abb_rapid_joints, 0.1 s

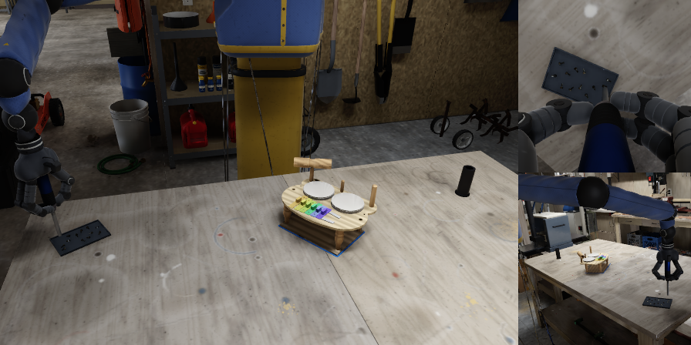R joints 79 55 -98 71 -70 2 134, 826 -579 141, 2 6 -100, 89 -46 -1, 15, tips 0 -22 158, 15 15 159, -15 17 160. Torso joints 868. Base. Camera 1749 16 793, -87 -3 -50, -4 100 0
MoveAbsJ [78.6,55.0,-97.6,71.4,-69.7,1.6,134.3], vmax, fine, tool0;
g_MoveTo 15.0;
Set_thumb [0.0,-21.6,158.5];
Set_index [15.2,15.1,159.5];
Set_middle [-15.2,16.7,159.6];
Set_torso [868.0];
Set_base [0.0,0.0,0.0];

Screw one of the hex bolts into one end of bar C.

MoveAbsJ [77.7,54.9,-97.1,71.2,-69.0,0.6,137.2], vmax, fine, tool0;
g_MoveTo 0.3;
Set_thumb [0.0,-4.7,149.1];
Set_index [15.2,1.4,151.6];
Set_middle [-15.2,1.8,151.7];
